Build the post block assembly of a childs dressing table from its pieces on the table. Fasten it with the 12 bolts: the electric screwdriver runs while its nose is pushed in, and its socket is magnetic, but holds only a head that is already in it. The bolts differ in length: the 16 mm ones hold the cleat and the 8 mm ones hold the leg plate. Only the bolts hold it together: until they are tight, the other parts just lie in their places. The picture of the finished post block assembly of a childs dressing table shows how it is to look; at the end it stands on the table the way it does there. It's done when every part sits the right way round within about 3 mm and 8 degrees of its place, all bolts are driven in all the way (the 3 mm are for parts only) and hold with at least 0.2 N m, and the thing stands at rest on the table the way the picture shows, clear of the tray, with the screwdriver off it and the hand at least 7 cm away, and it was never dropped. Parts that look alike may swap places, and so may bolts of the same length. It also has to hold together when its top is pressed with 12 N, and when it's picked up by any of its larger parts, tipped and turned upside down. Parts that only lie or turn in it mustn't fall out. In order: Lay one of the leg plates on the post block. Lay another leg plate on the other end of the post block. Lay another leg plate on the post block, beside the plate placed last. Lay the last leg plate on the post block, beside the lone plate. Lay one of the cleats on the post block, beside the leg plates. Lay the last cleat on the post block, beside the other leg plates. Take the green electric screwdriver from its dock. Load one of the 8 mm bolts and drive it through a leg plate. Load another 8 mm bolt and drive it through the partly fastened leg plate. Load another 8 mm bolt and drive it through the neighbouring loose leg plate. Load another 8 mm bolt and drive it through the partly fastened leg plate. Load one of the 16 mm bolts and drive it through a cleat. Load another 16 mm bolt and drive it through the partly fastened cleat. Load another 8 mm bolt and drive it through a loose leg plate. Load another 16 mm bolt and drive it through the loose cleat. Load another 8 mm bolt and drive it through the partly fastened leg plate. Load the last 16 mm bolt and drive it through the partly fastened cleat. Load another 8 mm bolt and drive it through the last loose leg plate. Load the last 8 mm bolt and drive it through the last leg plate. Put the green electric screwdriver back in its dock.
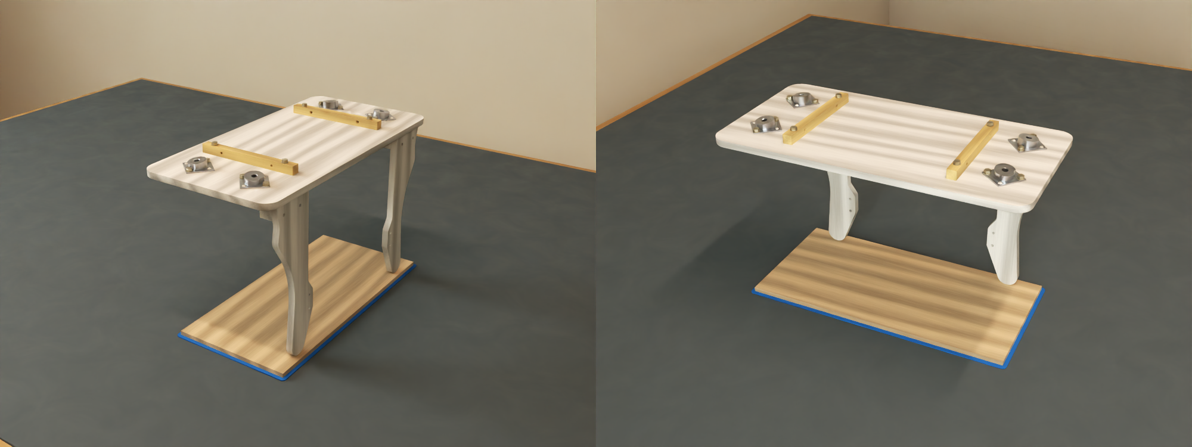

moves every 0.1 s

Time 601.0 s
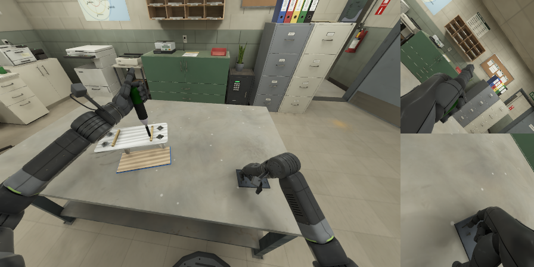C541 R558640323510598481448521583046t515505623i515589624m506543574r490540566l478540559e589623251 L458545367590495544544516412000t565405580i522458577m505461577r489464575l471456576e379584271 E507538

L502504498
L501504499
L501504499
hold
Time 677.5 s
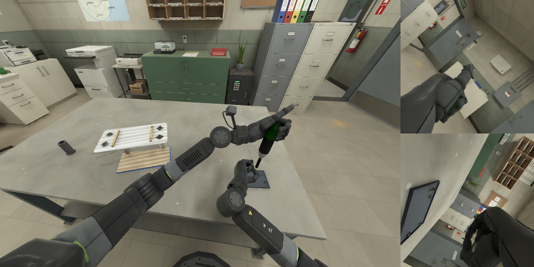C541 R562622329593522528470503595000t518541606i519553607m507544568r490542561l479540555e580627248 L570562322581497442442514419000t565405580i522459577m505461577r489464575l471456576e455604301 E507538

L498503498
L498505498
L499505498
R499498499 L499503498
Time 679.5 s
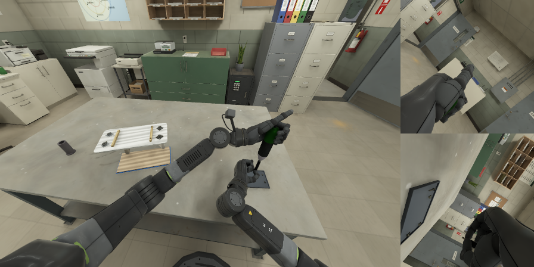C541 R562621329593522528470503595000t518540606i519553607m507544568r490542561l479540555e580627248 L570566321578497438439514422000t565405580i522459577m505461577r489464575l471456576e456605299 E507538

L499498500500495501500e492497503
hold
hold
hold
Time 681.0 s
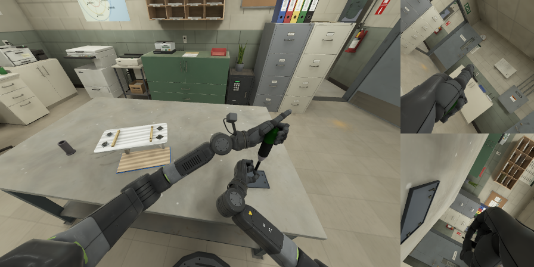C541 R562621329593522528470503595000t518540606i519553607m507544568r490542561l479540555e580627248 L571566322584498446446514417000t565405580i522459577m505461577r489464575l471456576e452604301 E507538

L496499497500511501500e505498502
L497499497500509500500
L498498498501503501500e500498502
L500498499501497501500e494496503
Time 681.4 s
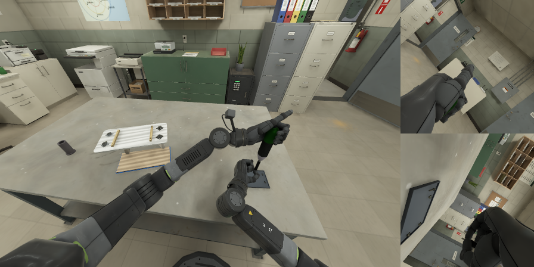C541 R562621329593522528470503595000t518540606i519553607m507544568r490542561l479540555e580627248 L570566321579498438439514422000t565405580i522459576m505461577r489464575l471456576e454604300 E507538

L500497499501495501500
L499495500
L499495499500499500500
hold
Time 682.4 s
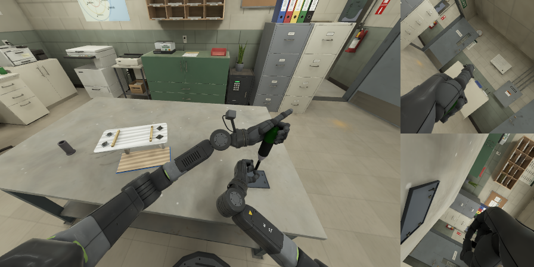C541 R562621329593522528470503595000t517540606i519553607m507544568r490542561l479540555e580627248 L570565321581497441442514420000t565405580i521459576m505461577r489464575l471456576e453603301 E507538

hold
hold
hold
hold
Rt500501500i500499500
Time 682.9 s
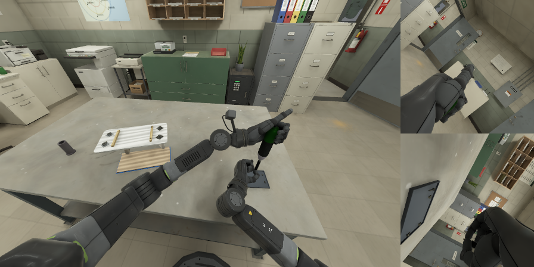C541 R562621329593522528470503595000t517540606i519553607m507544568r490542561l479540555e580627248 L570565321581497441442514420000t565405580i521459576m505461577r489464575l471456576e453603301 E507538

Rt500499500i500501500
Rt500498500i500502500
Rt500497500i500503500
Rt500497500i499503500
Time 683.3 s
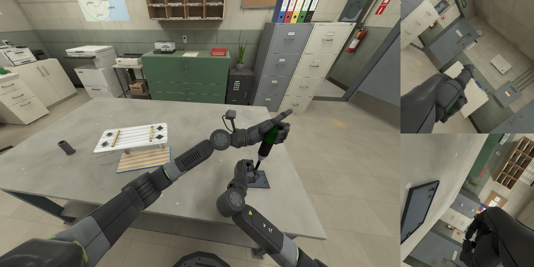C541 R562621329593522528470503595000t517538607i519555607m507544568r490542561l479540555e580627248 L570565321581497441442514420000t565405580i521459576m505461577r489464575l471456576e453603301 E507538

Rt500496500i499504500
Rm500500502r500500502l500500502
Rm500499503
Rt500499500i500501501m499499504r500500502
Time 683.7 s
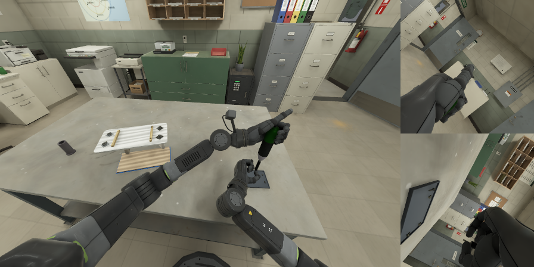C541 R562621329593522528470503595001t517535606i518559607m507544570r490541562l478540556e580627248 L570565321581497441442514419000t565405580i521459576m505461577r489464575l471456576e453603301 E507538

Rr500500502l500500502
Ri500501500m500500502 L499496499
R499499499t500498500i499503500m500501502 L499494499e498495504
R496498498t500492500i499508500r500499502l501499501 L499488500
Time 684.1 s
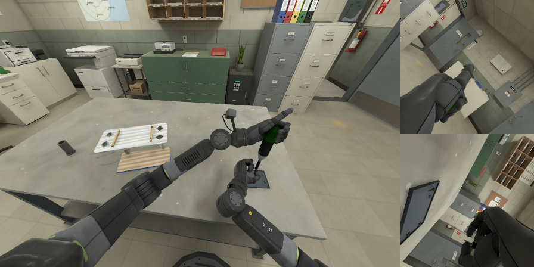C541 R562621329593522528470503595004t517533606i518562608m506543574r490541565l478540559e580627248 L570564321581497441442514419000t565405580i521459576m505461577r489464575l471456576e453603302 E507538

R492498497t499487500i498512500 L500480502
R487498497499502504500t498485501i498515500r500499501 L500466506e502477516
R486499498499504510500t498486507i498516508 L500456509
R490501503498507519500t498485514i499514515 L498449512
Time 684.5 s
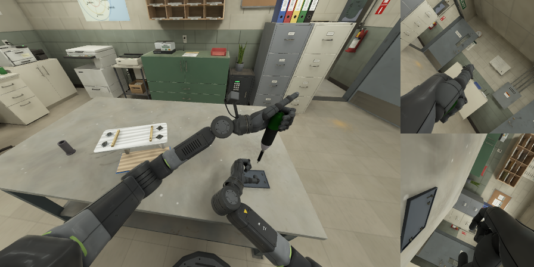C541 R557622328592530525474502596032t515515611i515581614m506544574r490540566l479539560e576628249 L571551324581497441442514420000t565405580i521459576m505461577r489464575l471456576e454595307 E507538

R496505508497510526500t500488514 L495449513501499501500e501465518
R501508512497512532500i500503506 L483456513501498501500
R504509513497512534500i500502502 L469468512501496501500e474481511
R506510514496513536500 L453483510501495500500e458493504
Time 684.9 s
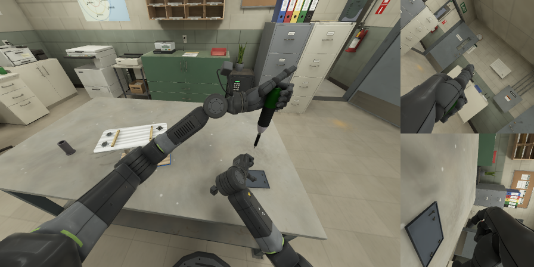C541 R557627332573567509489498599046t516505623i515589624m506544574r490540566l479539560e566629252 L563537330583498444445514418000t565405580i521459576m505461577r489464575l471456576e450585312 E507538

R505510514496513536500t500499500e482497511 L444493508501494500500
R504510512497515534500e492494515 L439498507501494500500
R502510509497517533500e500493517 L439499506501494501500
R500507505497521530500e497492516 L440500506500495501500
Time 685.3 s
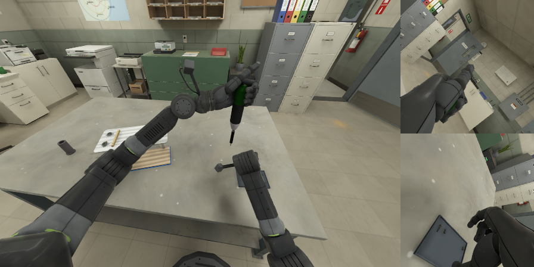C541 R556632336535593493511503599047t516504623i515589624m506544574r490540566l479539560e562627257 L540536333588498452453514413000t565405580i521459576m505461577r489464575l471456576e430586310 E507538

R497505502496524528500e488494513 L440499506501495500500
R494506499496525525500e489495511 L439500506501494500500
R494507499496524523500e496496509 L439500506501494501500
R495511498497519517500e504498503 L440499506500495501500
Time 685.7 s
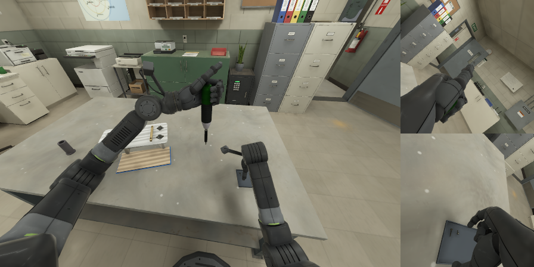C541 R551635337498598482540517590047t516504623i515589624m506544574r490540566l479539560e559625261 L517536337591498460460514409000t565405580i521459576m505461577r489464575l471456576e411588302 E507538

R498514498498513512500e508500499 L440499507501495501500
R500515498499507506500e510501496 L440499508501494500500
R500511499 L440500507501494500500
R500506499 L440500507501494500500
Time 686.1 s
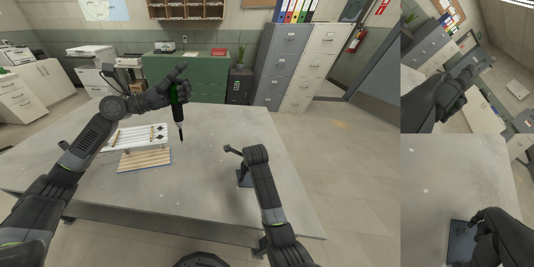C541 R550640337489598481546522586047t516504623i515589624m506544574r490540566l479539560e562625260 L496537340594497467467514407000t565405580i521459576m505461577r489464575l471456576e397589291 E507538

L440500506501495501500i500500495
R501500499 L441499507500495501500
L440500507500494501500
L440500507501494500500
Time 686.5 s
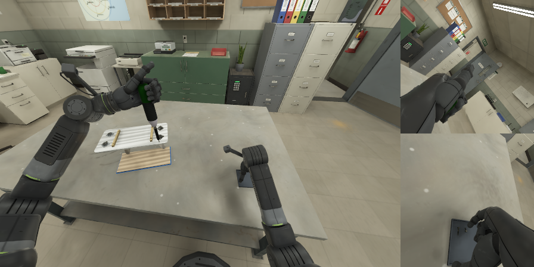C541 R550641337489598482546522586047t516504623i515589624m506544574r490540566l479539560e562626260 L470537344597498476476514404000t565405580i521460576m505461577r489465575l471456576e387590280 E507538

L440500507501494500500
L440500508501494501500e485497478
L441500508500494501500
L440500508500494501500
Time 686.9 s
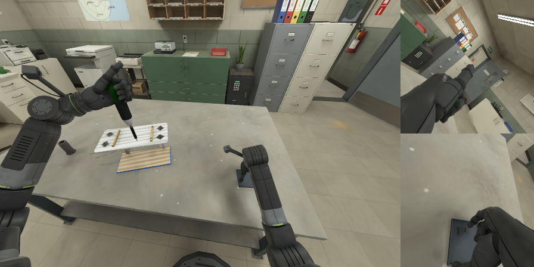C541 R550641337489598482546522586047t516504623i515589624m506544574r490540566l479539560e563626260 L446538347599498484484514402000t565405580i521460576m505461577r489465575l471456576e381589271 E507538

L440500507501495500500
L442500507501495500500
L447502506501495501500e494495492
L459505504500496501500
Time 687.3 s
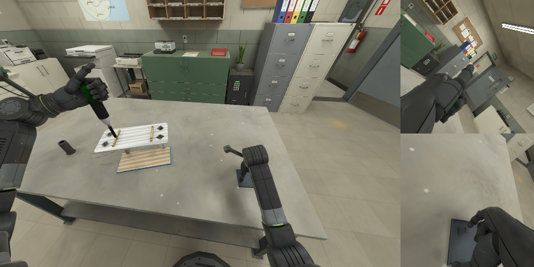C541 R550641337489598482546521586047t516504623i515589624m506544574r490540566l479539560e563626260 L425539351600498491492515401000t565405580i521460576m505461577r489464575l471456576e379588267 E507538

L473508502500497501500
L488509501
L497508500
hold
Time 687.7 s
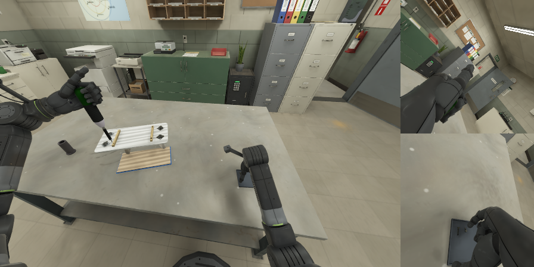C541 R550641337489598482546521586047t516504623i515589624m506544574r490540566l479539560e563626260 L420542351600498493494515401000t565405580i521460576m505461577r489464575l471456576e379589265 E507538

L502501499
hold
hold
hold
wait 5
